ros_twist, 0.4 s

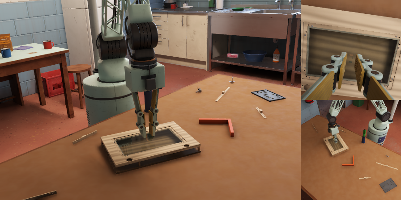R 19 -661 77, 0 0 -100, 100 7 0, 20. Base. Camera -255 -1655 574, 26 90 -35, 95 -30 -5

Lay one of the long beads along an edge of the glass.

twist: {linear: {x: 0.000, y: -0.001, z: 0.012}, angular: {x: 0.00, y: 0.00, z: 0.00}}
gripper: {position: 0.020}
cmd_vel: {linear: {x: 0.000, y: 0.000}, angular: {z: 0.000}}
